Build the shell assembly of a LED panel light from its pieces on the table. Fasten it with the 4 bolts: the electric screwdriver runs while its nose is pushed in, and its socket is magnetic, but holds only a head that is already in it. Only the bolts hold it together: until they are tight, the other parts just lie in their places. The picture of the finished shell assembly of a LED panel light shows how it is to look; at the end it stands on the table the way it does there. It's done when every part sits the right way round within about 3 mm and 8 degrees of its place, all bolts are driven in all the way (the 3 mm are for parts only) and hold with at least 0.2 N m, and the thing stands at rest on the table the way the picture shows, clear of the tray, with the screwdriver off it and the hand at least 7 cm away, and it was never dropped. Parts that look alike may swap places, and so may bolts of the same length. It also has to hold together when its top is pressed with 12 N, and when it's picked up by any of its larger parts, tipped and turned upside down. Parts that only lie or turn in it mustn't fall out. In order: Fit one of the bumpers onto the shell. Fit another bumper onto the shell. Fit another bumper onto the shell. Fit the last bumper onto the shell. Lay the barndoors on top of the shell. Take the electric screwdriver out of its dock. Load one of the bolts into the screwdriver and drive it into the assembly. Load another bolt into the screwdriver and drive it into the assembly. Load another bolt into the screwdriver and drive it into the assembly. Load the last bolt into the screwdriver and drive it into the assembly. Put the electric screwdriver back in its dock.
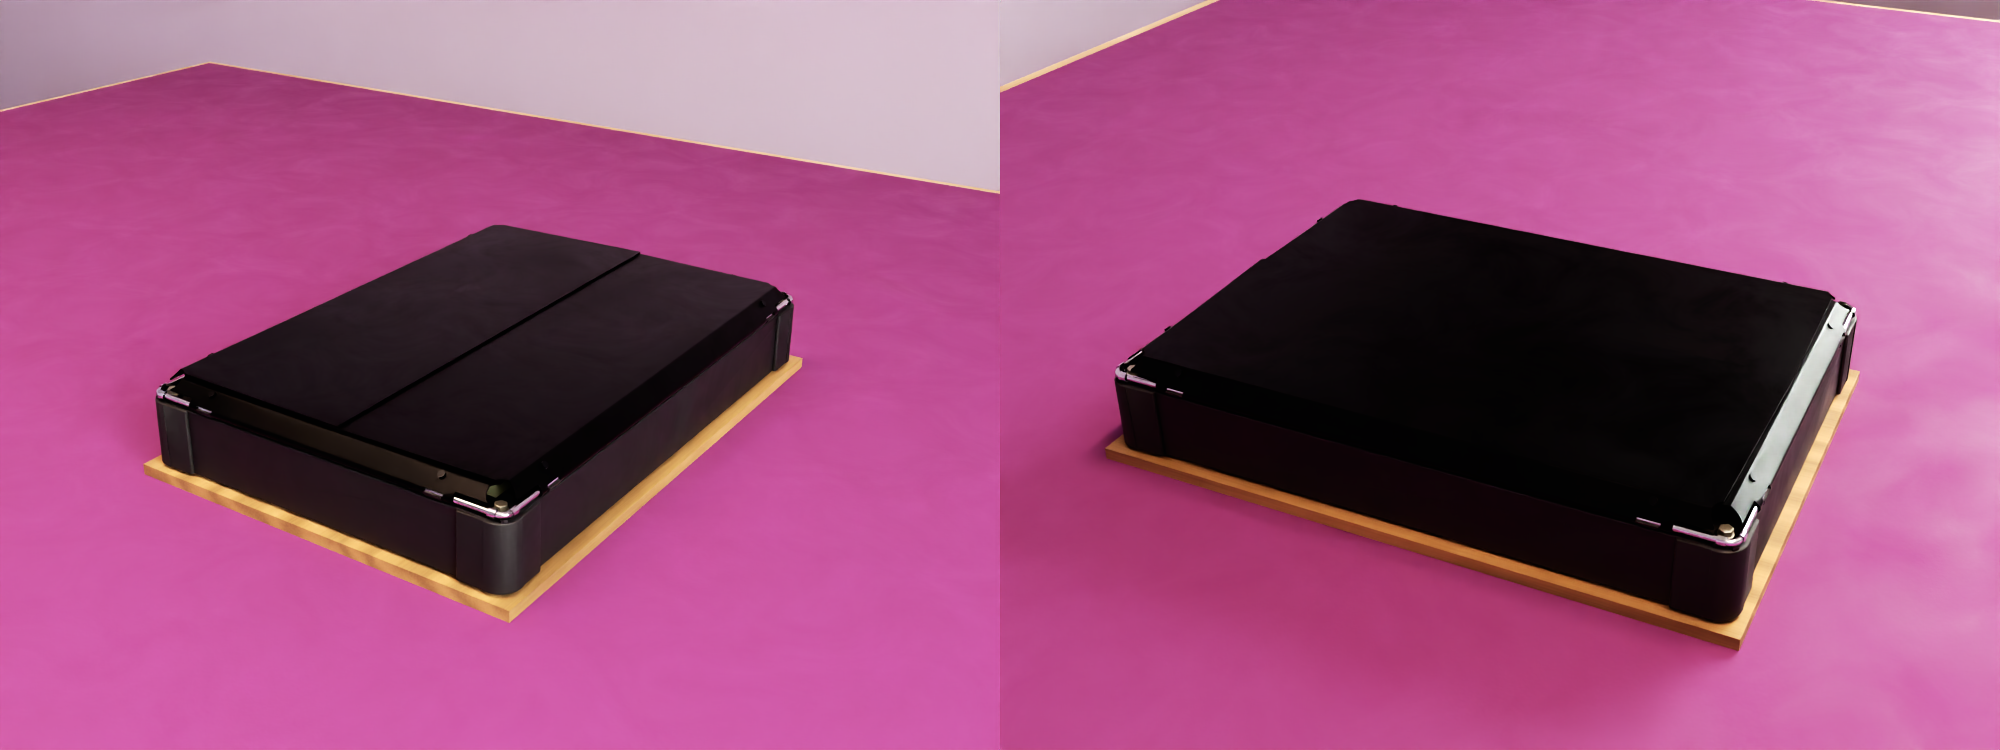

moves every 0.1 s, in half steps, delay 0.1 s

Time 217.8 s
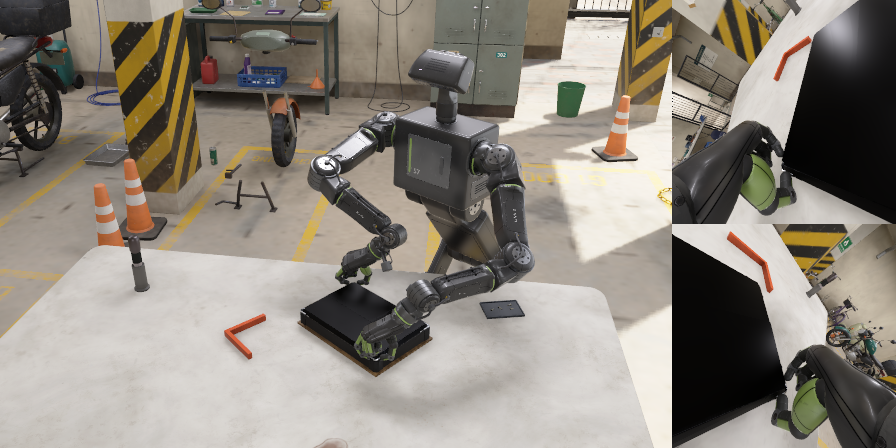C528 R505778666494598521400493503012t516528606i518565608m506545562r490543556l478542551e484701704 L517778578492598480600507494014t515473607i517435609m506455563r490457556l478458551e610729619

Rt501494500i499505500m500500501r500500501l500500501 Lt501506500i499494500m500501502r500501502l500501501
Rt500489501i498511500m500499505r500500503l500498504 Lt501511499i499490499m500501506l500501504
Rt500488501i498512499m500498507r500499503l500499503 L501498503t500512500i499492499r500502506l500501503
Rt500494500i499505499m500498508r500498507l500498505 Lt500507499i500497499m500500506r500501504l501501505
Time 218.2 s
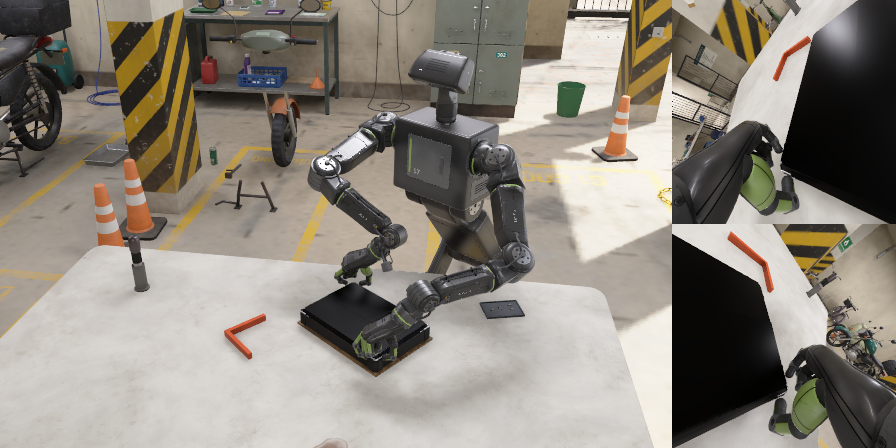C528 R505778666494598521400493503024t517520607i516573608m506544566r490542558l478541553e484701703 L517778578493598480600506494025t516481606i516427608m506456567r490458558l478459553e610730619

Rt500500499i500499500m500500506l500500503 Lt500499500m500500505l500500503
Rt500503499m500500504r500500504l500500503 Lt501496499m500500504r500500502l500500503
Rt500502500r500500503l501499503 Lm500500503r500500502
Rm500500501 Lt500498500r500500502l500500502
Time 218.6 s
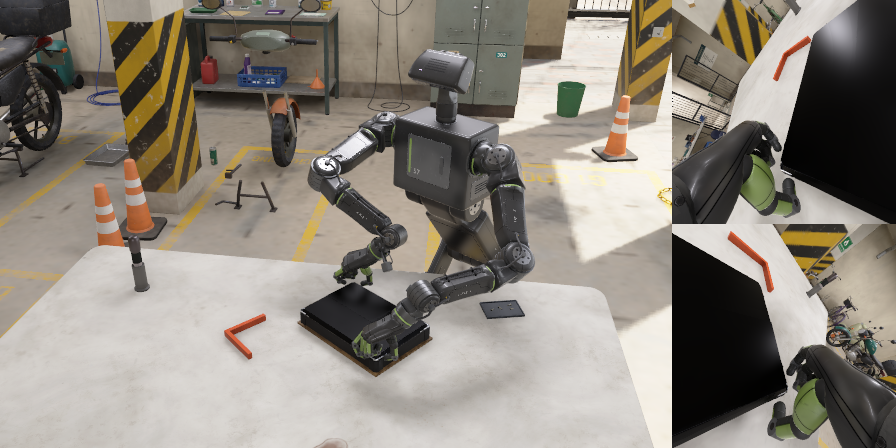C528 R505778666494598521400493503025t517519606i516574608m506543573r490541564l478540558e484701703 L517778578492598480600507494026t517482606i516425608m506456573r490459563l478460557e611730619

Lr500500502
Lr500500502
Lr500501502l501501501
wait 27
R499496502t500501500
R499490502 L501496503
R499476502i500499500
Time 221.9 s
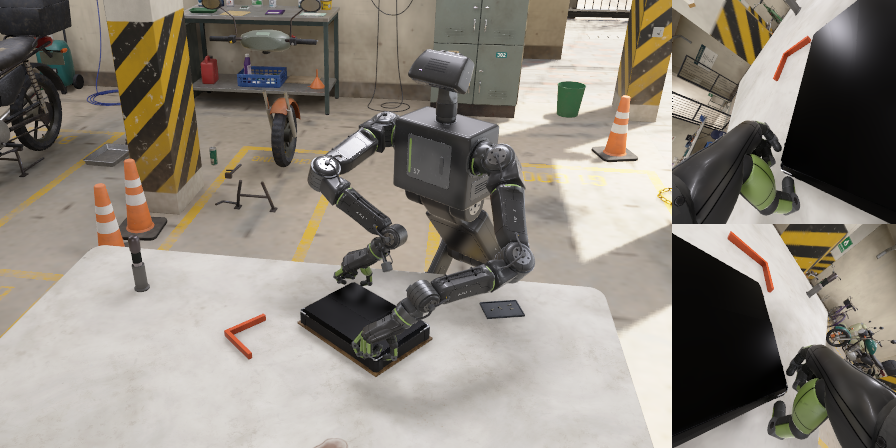C528 R505778666494598521400493503025t517519607i516574608m506543574r490540566l479539559e484701703 L517778578492598480600507494025t516480607i516425608m506456574r490460566l479461560e611730619

R499460502500496500500t500505499i501494498m500500499r500500499l500501499 L501494503
R493448503498488499500t501511497i502488496m500500497r500500497l500500498
R483446508497478498500t501515495i502485494m500500497l501500497
R469450513496464495500t500497501i499504502m500500502r500500501l500500501
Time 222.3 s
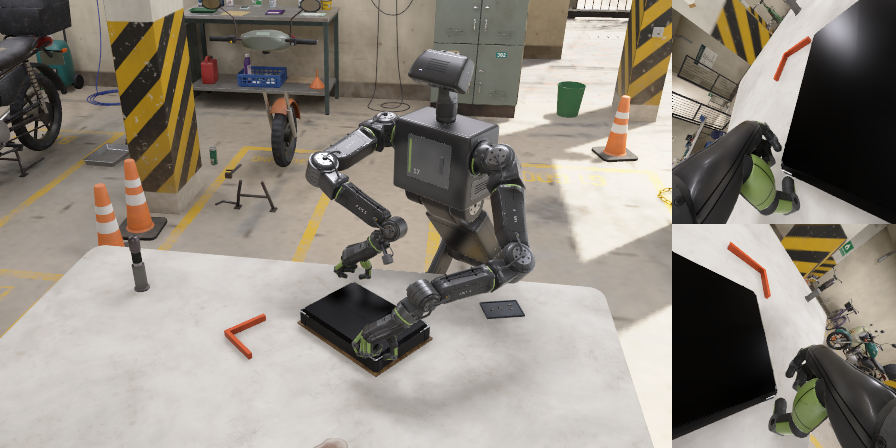C528 R504771666494598521400494499016t517525605i517568606m506543572r490540565l479539558e482696705 L517778578492598480600507494025t516480607i516425608m506456574r490460566l479461560e611729619

R458460515497450493500m500500502l500500502e448442554 L499494504
R452468518496444492500m500500502 L498492503e499496497
R452470518496442492500m500500501e442450584 L499492502
R454474522496442492500 Li500501500
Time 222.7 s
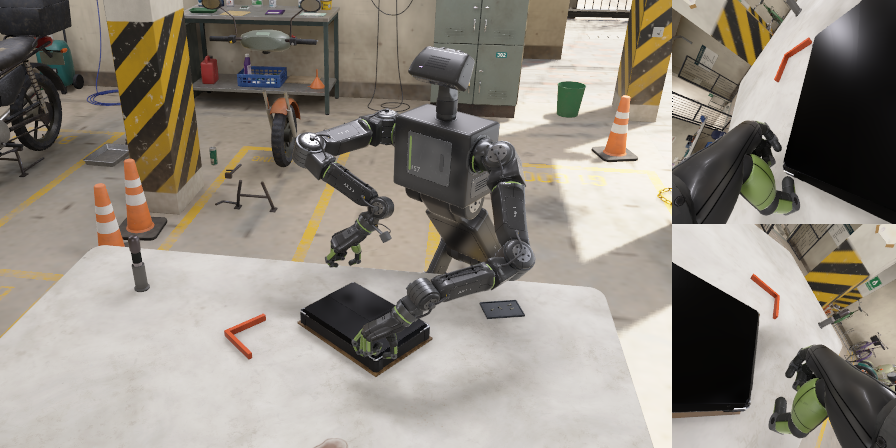C528 R496762668492599515406497466019t517523606i517571607m506543573r490540566l479539559e471685716 L516776578492597479600507494025t516480607i516425608m506456574r490460566l479461560e611728619

R454468517494440491500 L500486500499500502500t500497499i500504499m500500499r500499498l500500499
R454476517494440491500e457470613 L501490503t501494498i501506498m500500497r500500497l500500497
R453476516494442491500 L499490504t501491498i502509497r500500497
R453474516494442491500 L499490504t500501501i500499501m500500501r500500502l500500501
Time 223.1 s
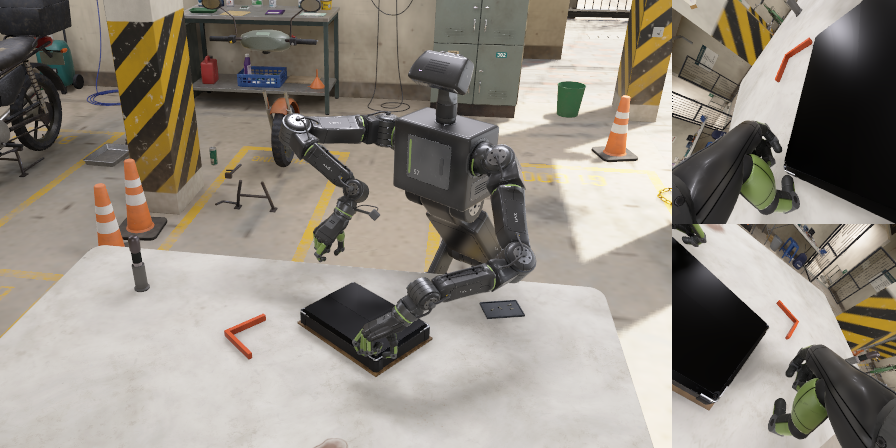C528 R486757671493599508430501428020t517522606i517571607m506543574r490540566l479539559e460677739 L517776578492598479600507494020t517478606i517429607m506456573r490460564l479461558e611729618

R452476518496440492500 L501490503r500500502
R452474518496440492500t499497500i499503500 L502486501t500504501r500500502
R452474518495444497500e500492582 L502484501
R454476517495452507500t499493502i499507502 L502486501
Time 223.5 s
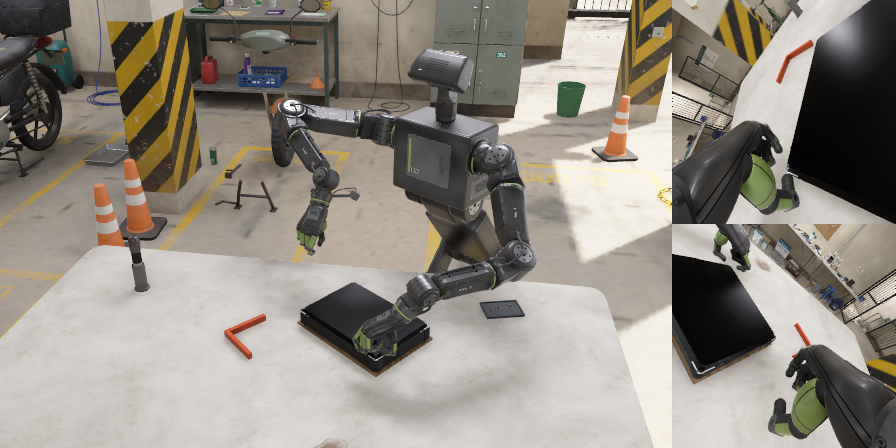C528 R476752675496600503468502405022t517521606i517572608m506543574r490540566l479539559e457674762 L517774578492598479600507494021t517478606i517429607m506456574r490460566l479461559e611728618

R458484515494462523500 L502486501
R461496515493472539500t499494505i499508507e502518533 L502488501
R463502516494482552500t499494507i499506507 L500486500
R466506518493486556500t500494508i500507510 L502488501
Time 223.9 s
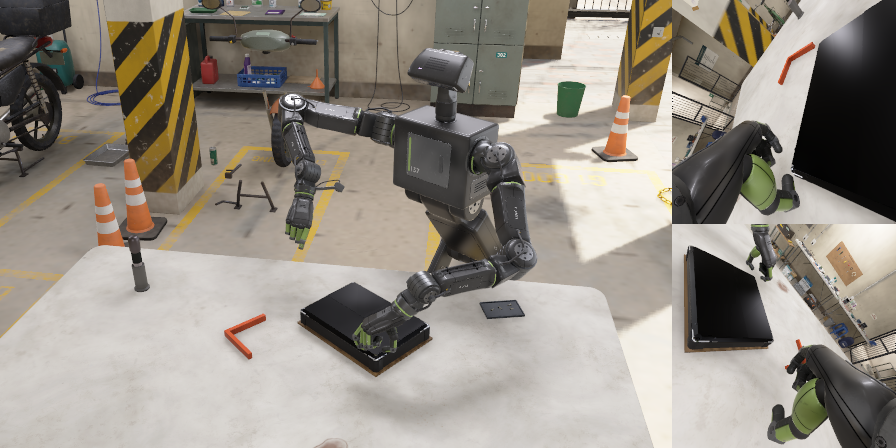C528 R465748677481598496497495400033t516514609i515580611m506543574r490540566l479539559e457674773 L517772578492598479600507494021t517478606i517428607m506456574r490460566l479461559e612727617

R465502515491488559500t500493511i500503509 L503488499
R464506514491488559500t500495508i500505507 L502492501
R464508514491488559500t501492506i500506504 L500490500
R463510516491486559500t502495503i500508502 L500490500
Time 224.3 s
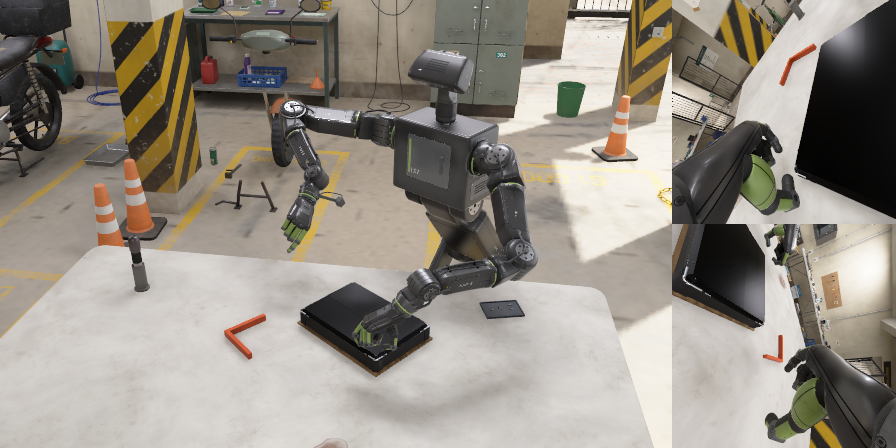C528 R456749680443581487510491401046t515505622i515589624m506543574r490540566l479539559e457681777 L517770578492598479600507494021t517478606i517428607m506456574r490460566l479461559e612727617

R461510515491486559500t502493501i500508501 L502490501
R458510515491488559500t500493500 L502490501
R458510515491486559500t498491499i501506499 L502490501
R458510515491486559500t498491498i501506498 L502492501
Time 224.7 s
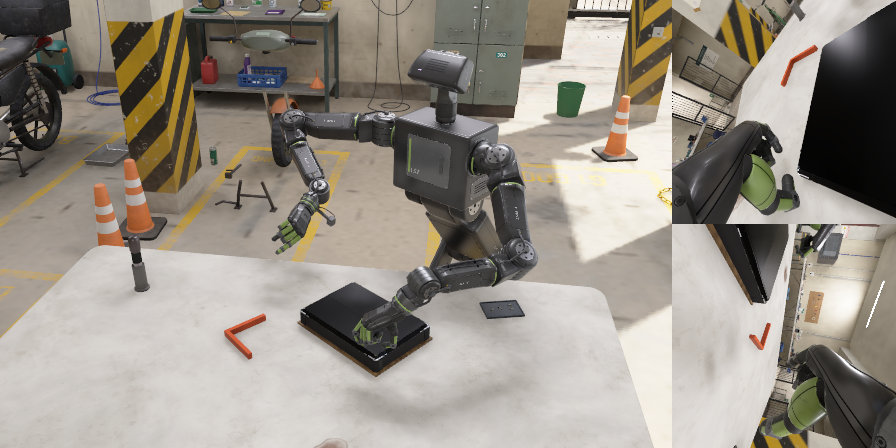C528 R446751683416549477523492403060t517497625i515600626m506543574r490540566l479539559e458691781 L517768578492598479600507494021t517478606i517428607m506456574r490460566l479461559e612726617

R460512516490488556500e509544516 L502492501
R465510515492488548500i500503499
R476506510495492535500t500499500 L501496503
R486504503497494522500
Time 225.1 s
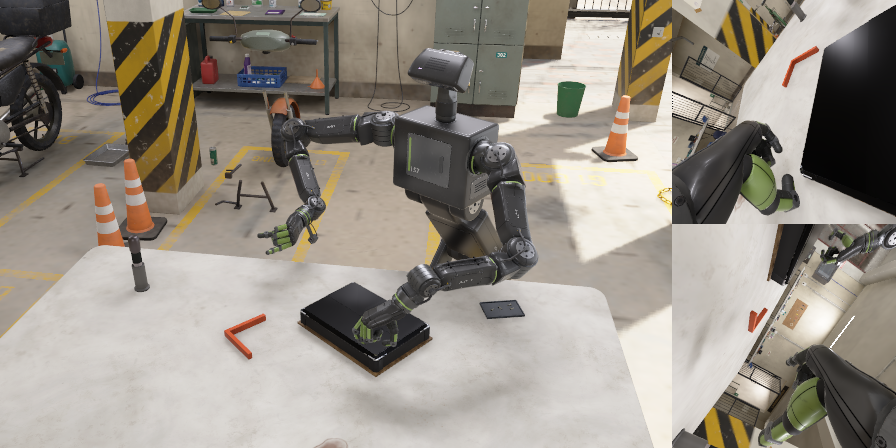C528 R437752686406511466534498406070t515488623i516603625m506543574r490541566l479539559e459699784 L517767578492598479600507494021t517478606i517428607m506456574r490460566l479461559e612725617

R496500499498496511500 L502496501
L503496499
hold
hold
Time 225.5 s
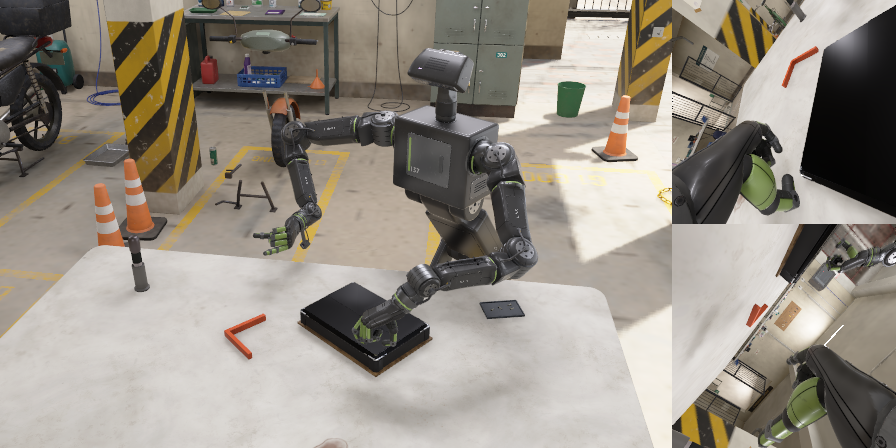C528 R435753686407501464536500407072t515488623i515605624m506543574r490540566l479539559e460701783 L517767578492598479600507494021t517478606i517428607m506456574r490460566l479461559e612725617

hold
B502498500
B506492501
B513484501
B521475502
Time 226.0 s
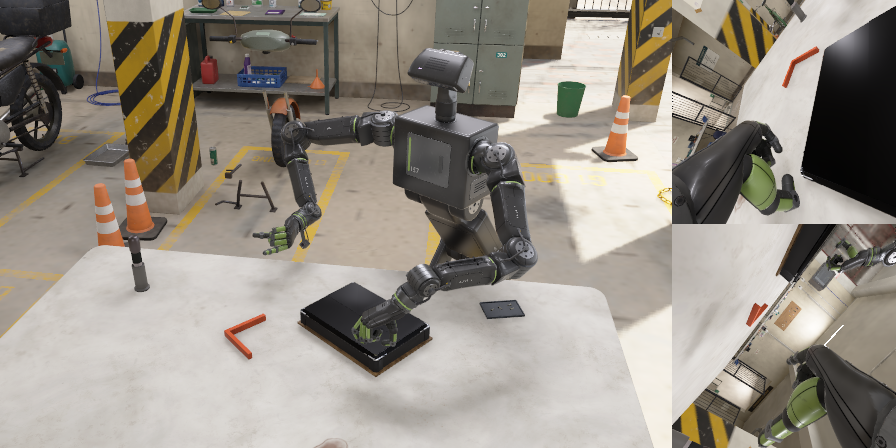C528 R434752686407500464536500407072t515488623i515605624m506543574r490540566l479539559e458701783 L516767578492598479600507494021t517478606i517428607m506456574r490460566l479461559e610725617

B527468502
B532461503
B537456503
B540452503
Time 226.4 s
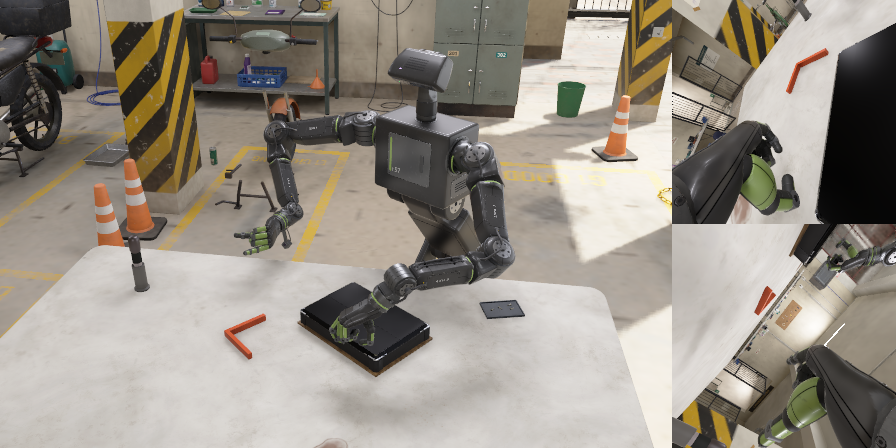C528 R417753686407501463537500407072t515488623i515606624m506543574r490540566l479539559e440701784 L499767579492598479600507495021t517478606i517428607m506456574r490460566l479461559e594725618

B542449503
B543448504
B543449504
B541451503
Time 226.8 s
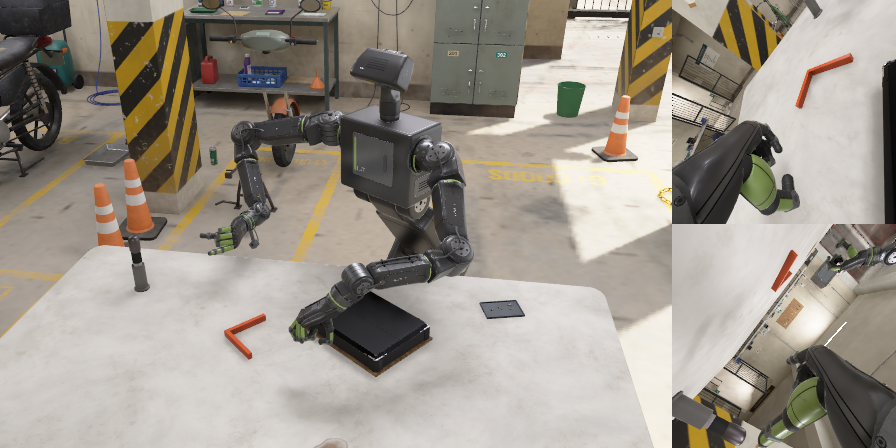C528 R389753687407501462538500407072t515488623i515606624m506543574r490540566l479539559e412701784 L473767580493598479600507496021t517478606i517428607m506456574r490460566l479461559e567725620

B538454503
B534459503
B530464502
B523472502
